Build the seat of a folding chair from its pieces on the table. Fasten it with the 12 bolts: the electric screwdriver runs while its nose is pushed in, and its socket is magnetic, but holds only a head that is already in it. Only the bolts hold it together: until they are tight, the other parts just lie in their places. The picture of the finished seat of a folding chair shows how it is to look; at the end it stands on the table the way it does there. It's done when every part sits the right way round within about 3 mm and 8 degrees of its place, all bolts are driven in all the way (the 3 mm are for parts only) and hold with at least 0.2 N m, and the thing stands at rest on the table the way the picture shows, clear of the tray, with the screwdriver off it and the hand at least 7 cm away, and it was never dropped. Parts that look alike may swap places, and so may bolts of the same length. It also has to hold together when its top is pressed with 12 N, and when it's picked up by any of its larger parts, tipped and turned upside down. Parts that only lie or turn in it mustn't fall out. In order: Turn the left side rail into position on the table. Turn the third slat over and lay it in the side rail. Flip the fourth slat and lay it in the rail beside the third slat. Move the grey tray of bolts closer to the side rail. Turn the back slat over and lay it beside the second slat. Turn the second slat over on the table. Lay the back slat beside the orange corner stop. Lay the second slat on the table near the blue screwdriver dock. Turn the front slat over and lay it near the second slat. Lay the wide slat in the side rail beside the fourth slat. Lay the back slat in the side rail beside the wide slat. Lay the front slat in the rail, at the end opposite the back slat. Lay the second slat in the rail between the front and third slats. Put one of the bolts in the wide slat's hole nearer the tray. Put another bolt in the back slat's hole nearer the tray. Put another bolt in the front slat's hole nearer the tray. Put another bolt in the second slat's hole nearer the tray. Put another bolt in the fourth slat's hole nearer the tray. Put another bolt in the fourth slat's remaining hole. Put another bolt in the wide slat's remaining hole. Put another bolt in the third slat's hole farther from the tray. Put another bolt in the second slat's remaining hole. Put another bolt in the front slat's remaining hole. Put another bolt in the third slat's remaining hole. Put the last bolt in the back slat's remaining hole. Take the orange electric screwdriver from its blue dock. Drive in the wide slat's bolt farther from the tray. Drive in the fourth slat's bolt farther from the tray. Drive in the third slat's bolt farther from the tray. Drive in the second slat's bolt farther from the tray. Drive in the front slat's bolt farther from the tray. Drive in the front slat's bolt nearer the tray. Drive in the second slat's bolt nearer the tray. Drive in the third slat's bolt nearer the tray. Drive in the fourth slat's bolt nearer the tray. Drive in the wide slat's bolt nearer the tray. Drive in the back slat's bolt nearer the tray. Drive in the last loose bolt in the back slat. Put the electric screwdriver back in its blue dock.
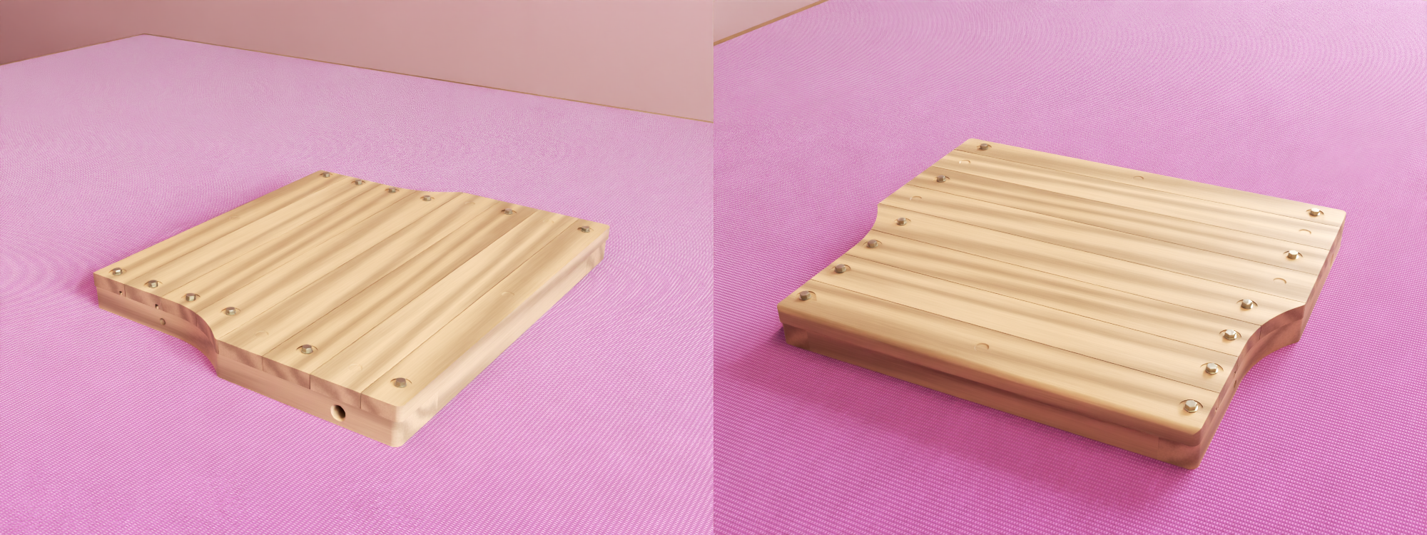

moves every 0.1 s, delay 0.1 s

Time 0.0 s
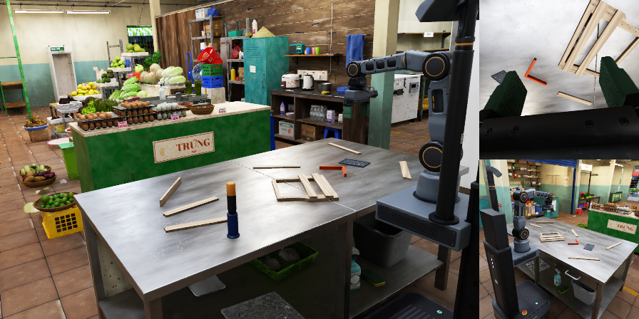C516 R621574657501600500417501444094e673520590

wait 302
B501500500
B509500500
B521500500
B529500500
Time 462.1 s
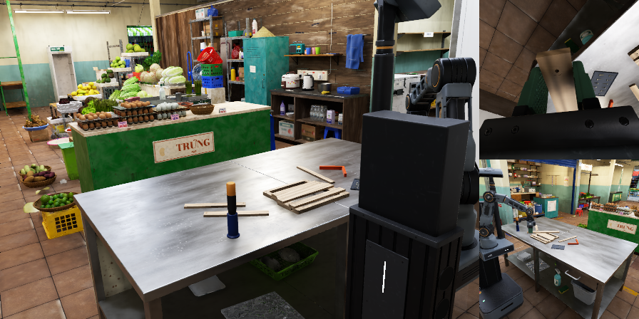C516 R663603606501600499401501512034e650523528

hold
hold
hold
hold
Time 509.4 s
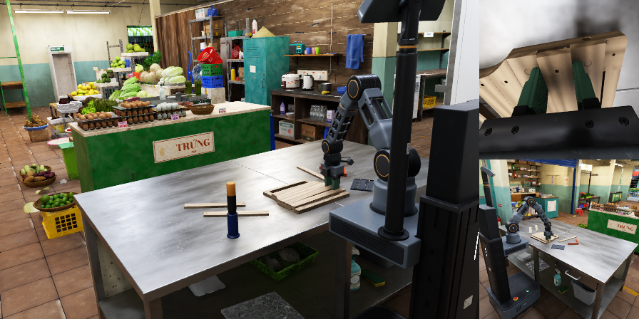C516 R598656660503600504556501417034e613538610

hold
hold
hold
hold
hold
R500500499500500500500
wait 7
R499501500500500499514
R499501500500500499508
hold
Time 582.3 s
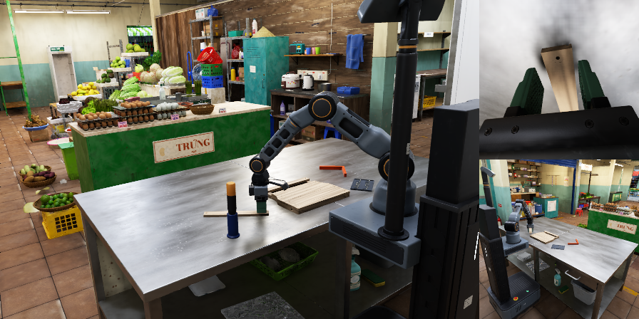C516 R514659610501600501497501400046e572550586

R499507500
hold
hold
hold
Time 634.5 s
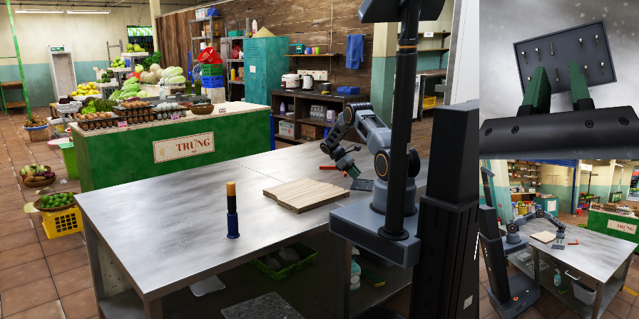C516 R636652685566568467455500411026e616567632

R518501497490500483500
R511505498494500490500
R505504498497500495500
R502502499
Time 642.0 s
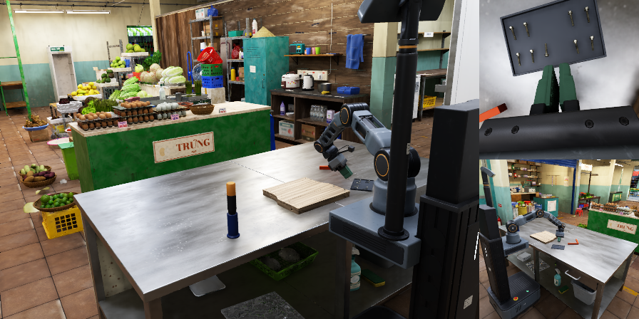C516 R622652687555579474456501410006e612566631

R445494511513500525500
R445493511513501525500
R446494512512500525500
R447494512512500524500
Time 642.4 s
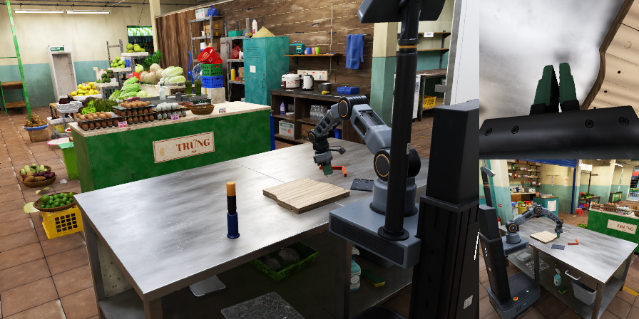C516 R598650691522597490456501410006e609559626

R451494512512500522500
R459496510510500518500
R474502507506500512500
R487505504503500507500
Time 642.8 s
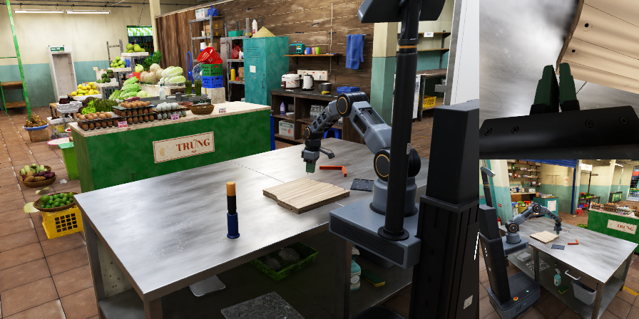C516 R578648695491599506456501410006e607556623

R496504502
hold
hold
hold
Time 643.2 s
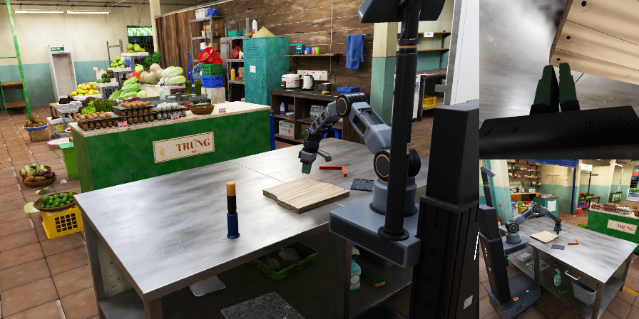C516 R574649696484598508456500410006e607556624

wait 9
R502503498
R506509495
R507511496
R504510498
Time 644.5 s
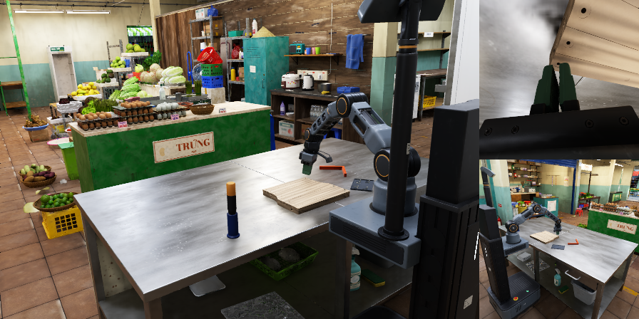C516 R575651695484598508456500410006e607556624

R502507499
R501505500
hold
hold
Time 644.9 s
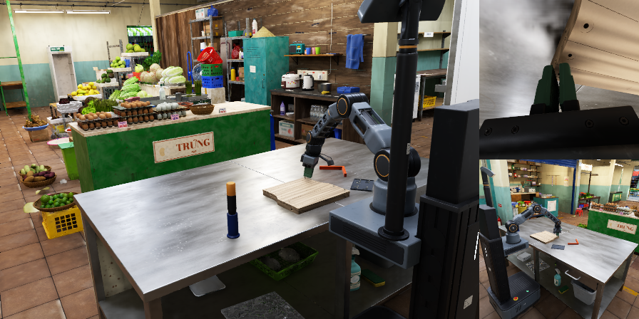C516 R576653695484598508456500410006e607557625

hold
hold
hold
hold
R501502499
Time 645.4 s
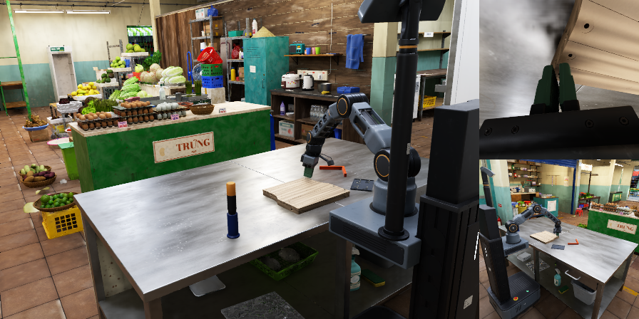C516 R576653695484598508456500410006e607557625

R502500499
hold
R501501500
R500502500
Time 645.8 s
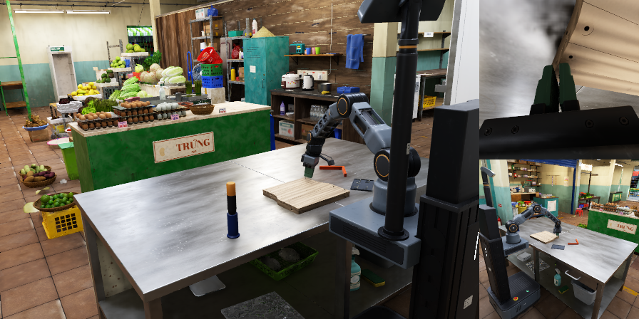C516 R577653695484598508456500410006e608557624

R500503500
R500502500
hold
R500500500
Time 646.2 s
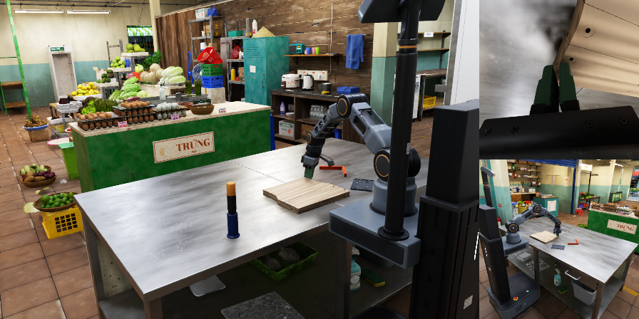C516 R577654695484598508456500410006e608557625

hold
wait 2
R500501500
R500502500
R500502499
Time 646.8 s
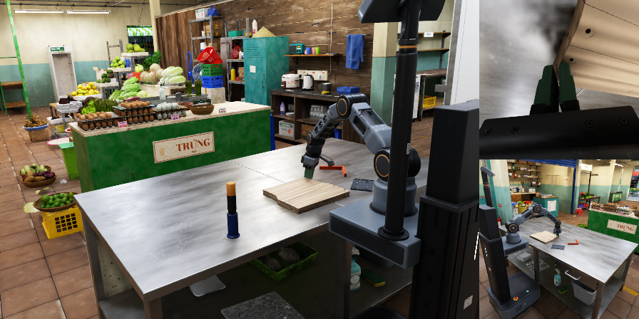C516 R577655695484598508456500410006e607557625

R500502499500500500514
R500501499500500500508
hold
hold
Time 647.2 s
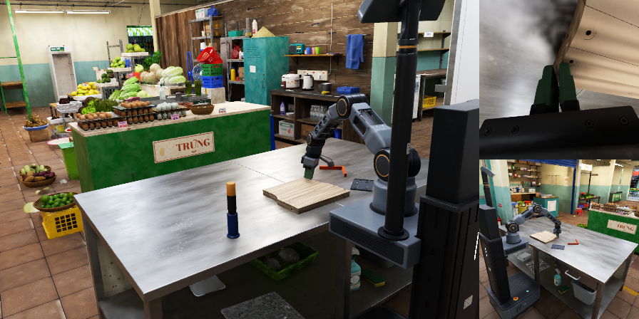C516 R577655695484598508456501410006e607557625

hold
hold
hold
hold
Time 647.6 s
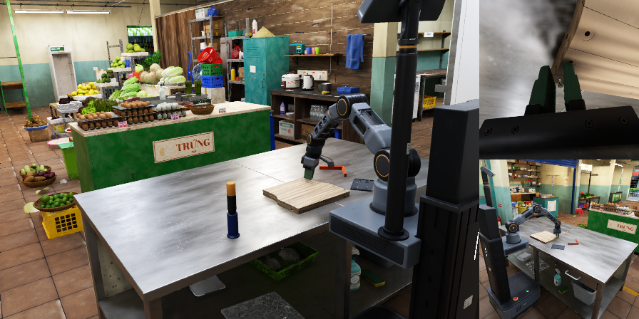C516 R577655695484598508456500410014e607557625

hold
hold
hold
hold
hold
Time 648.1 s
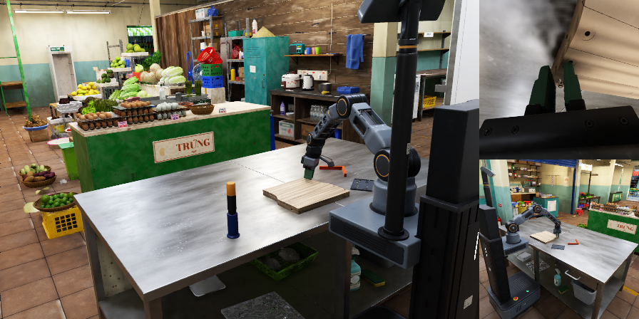C516 R577655695484598508456500410014e607557625

hold
R501499500500500500512
R503491500499500499500
R506481499498500497500
R518478497494500489500
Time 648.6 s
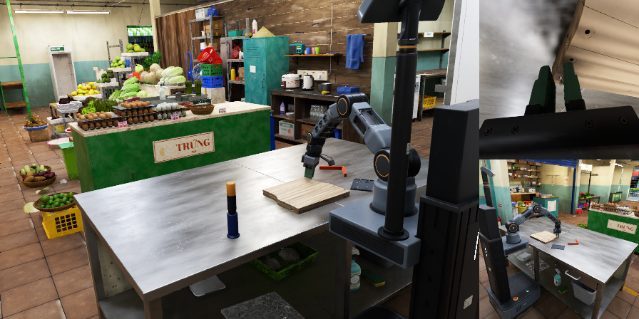C516 R578653695485599507456500410014e608557625

R533481496490500481500
R542487495487501476500
R546492493486501474500
R546497492486500473500
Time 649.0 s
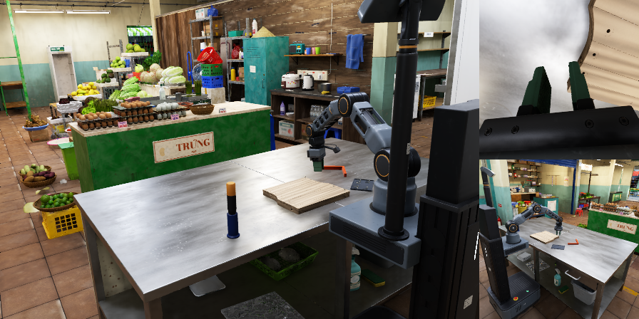C516 R592645693514599493455500411026e609556624

R546500493486500473500
R545502493486500473500
R545502493485500473500
R544502493485501473500
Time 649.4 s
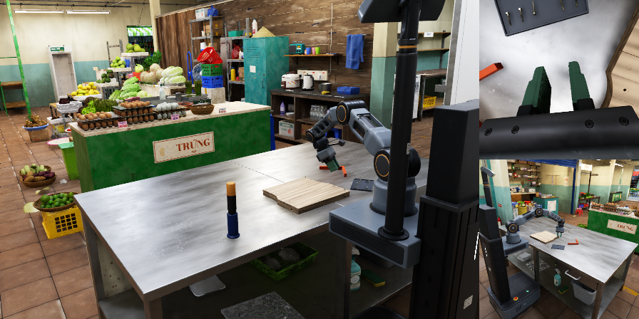C516 R612645691550583475455500411026e609565629

R543503493486501474500
R539509494488500477500
R532516495490500481500
R519518497493500488500
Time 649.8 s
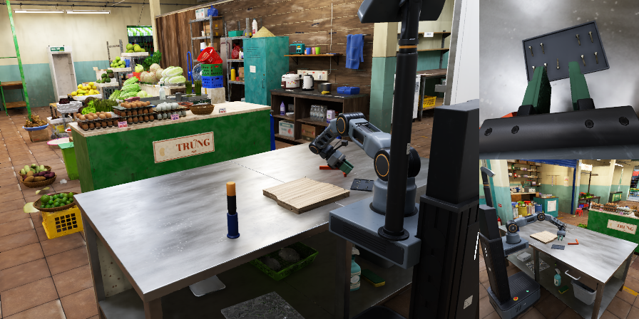C516 R629647688575554462454500411026e610578635

R508515499497500494500
R502508499
hold
hold
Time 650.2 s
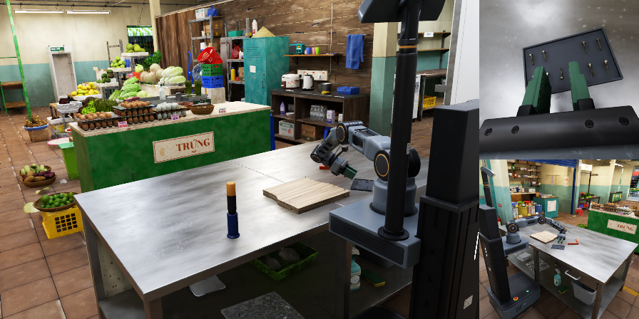C516 R633652688579546459454501411026e611587637

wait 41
R500501500500500500486
R506504497
R514508493
R514511493499501500500
